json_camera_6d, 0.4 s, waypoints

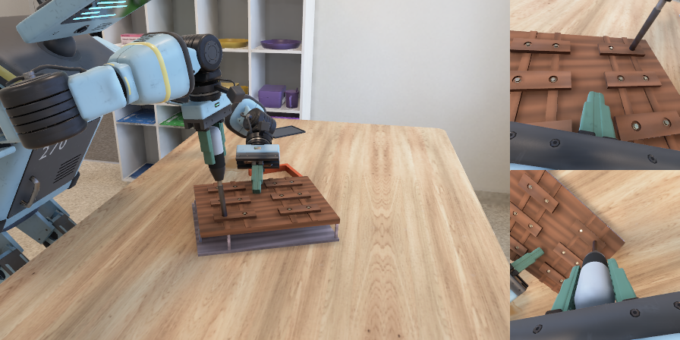R -83 -33 913, 12 92 38, -43 40 -81, 36. L 4 45 1091, -4 82 -56, -100 1 8, 0. Base. Camera 1286, -1 -93 -38
{"right": {"position": [-0.083, -0.033, 0.913], "rotation": [0.894, 0.066, -0.443, -0.431, 0.396, -0.811], "gripper": 0.036}, "left": {"position": [0.004, 0.045, 1.091], "rotation": [-0.074, -0.566, -0.821, -0.996, 0.007, 0.085], "gripper": 0.000}, "base": [0.000, 0.000, 0.000]}

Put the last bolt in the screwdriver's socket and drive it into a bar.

{"right": {"position": [-0.079, -0.033, 0.904], "rotation": [0.891, 0.086, -0.445, -0.438, 0.417, -0.796], "gripper": 0.026}, "left": {"position": [0.002, 0.072, 1.104], "rotation": [-0.054, -0.513, -0.856, -0.997, -0.019, 0.074], "gripper": 0.000}, "base": [0.000, 0.000, 0.000]}
